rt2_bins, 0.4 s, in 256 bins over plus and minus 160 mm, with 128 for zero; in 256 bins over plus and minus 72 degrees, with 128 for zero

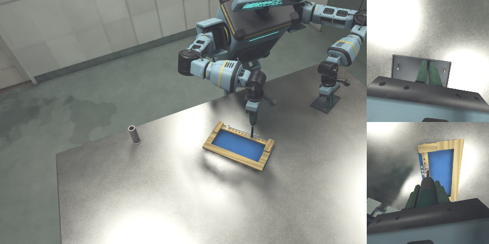R 553 -259 186, 1 1 -100, 72 -69 0, 36. L 521 224 19, 31 12 -94, 36 -93 0, 8. Base. Camera 1320 -745 1197, -65 14 -75, 33 93 -12

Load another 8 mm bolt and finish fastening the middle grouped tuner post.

0 128 128 126 128 128 128 255 128 128 126 128 128 128 235 128 128 128
